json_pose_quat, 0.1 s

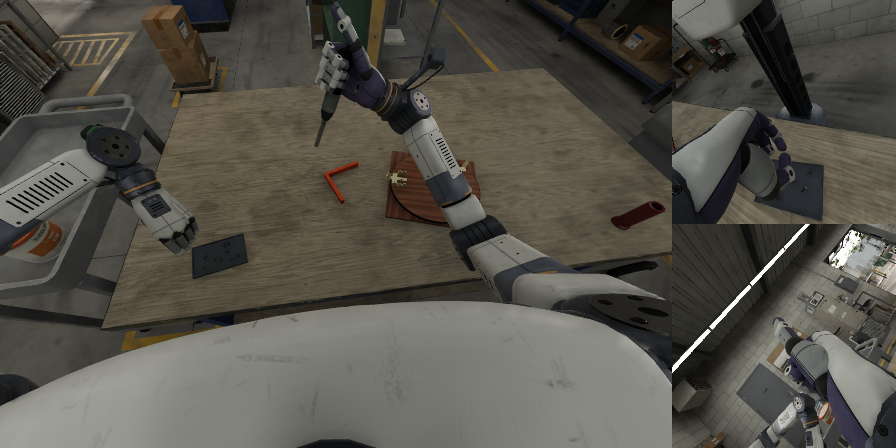R 530 -36 422, -52 77 37, 85 44 29, 0, tips 67 95 79, 22 38 70, 6 33 62, -11 31 61, -28 39 70. L 368 325 134, -17 16 -97, 74 67 -2, 0, tips 18 -37 106, 19 -56 108, 7 -44 74, -10 -41 66, -21 -39 60. Base. Camera 116 -9 610, 49 -6 -87, -13 -99 0
{"right": {"position": [0.530, -0.036, 0.422], "rotation": [0.662, -0.179, -0.531, -0.498], "gripper": 0.000, "thumb": [0.067, 0.095, 0.079], "index": [0.022, 0.038, 0.070], "middle": [0.006, 0.033, 0.062], "ring": [-0.011, 0.031, 0.061], "little": [-0.028, 0.039, 0.070]}, "left": {"position": [0.368, 0.325, 0.134], "rotation": [0.110, -0.403, -0.908, -0.039], "gripper": 0.000, "thumb": [0.018, -0.037, 0.106], "index": [0.019, -0.056, 0.108], "middle": [0.007, -0.044, 0.074], "ring": [-0.010, -0.041, 0.066], "little": [-0.021, -0.039, 0.060]}, "base": [0.000, 0.000, 0.000]}

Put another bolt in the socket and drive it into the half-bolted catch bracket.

{"right": {"position": [0.530, -0.036, 0.423], "rotation": [0.661, -0.178, -0.532, -0.498], "thumb": [0.064, 0.096, 0.080], "index": [0.022, 0.039, 0.066], "middle": [0.006, 0.036, 0.057], "ring": [-0.012, 0.033, 0.057], "little": [-0.028, 0.040, 0.068]}, "left": {"position": [0.372, 0.320, 0.099], "thumb": [0.018, -0.037, 0.107], "index": [0.018, -0.056, 0.108]}}
